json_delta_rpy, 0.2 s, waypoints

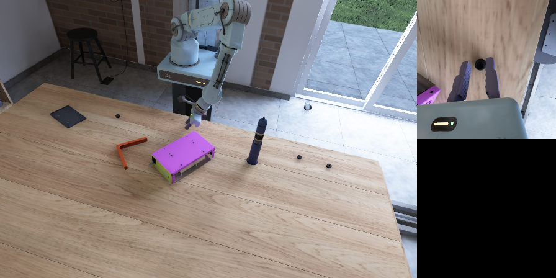R 414 140 23, 14 -50 -85, -97 -25 -1, 27. Base. Camera 1325 427 825, -71 -14 -69, -26 96 7

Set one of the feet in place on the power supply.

{"arm": {"position": {"x": 0.0, "y": 0.0, "z": -6.0}, "rotation": {"roll": -0.3, "pitch": 0.0, "yaw": 0.0}}}
